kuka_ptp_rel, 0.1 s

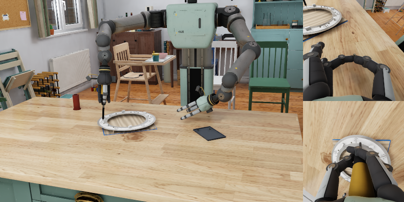R joints 84 46 -94 72 -64 -7 -96, 685 -352 130, 29 4 -96, -82 -51 -27, 21, tips 0 -2 143, 23 -7 141, 0 37 147, -23 -10 140. L joints 58 28 -79 54 -69 42 90, 517 63 51, -30 -82 -49, -94 34 0, 0, tips 0 9 129, 23 -78 145, 0 -5 130, -23 -78 145. Torso joints 755. Base. Camera 2227 393 622, -91 -29 -28, -29 96 -4

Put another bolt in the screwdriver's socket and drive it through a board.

R: PTP_REL {A1 -0.14, A2 0.15, A3 -0.01, A4 0.17, A5 0.15, A6 -0.07, A7 0.00}
R: GRIP(6.0)
